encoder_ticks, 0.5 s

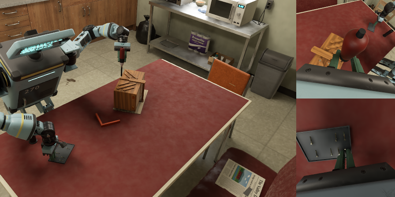R joints 131 32 -123 100 95 -61 -154, 508 -174 17, 0 0 -100, 63 -77 0, 7. L joints 107 122 -59 111 139 -75 -50, 321 510 325, 52 -49 -70, -68 -73 1, 33. Torso joints 363. Base. Camera 1482 -586 1174, -51 63 -59, 73 68 8
3533,2408,646,3188,3125,1349,290,7,3260,3439,1372,3314,3631,1197,1475,33,363,0,0,2048

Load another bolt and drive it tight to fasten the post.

3531,2408,645,3187,3123,1351,291,8,3262,3442,1368,3316,3632,1200,1473,23,363,0,0,2048
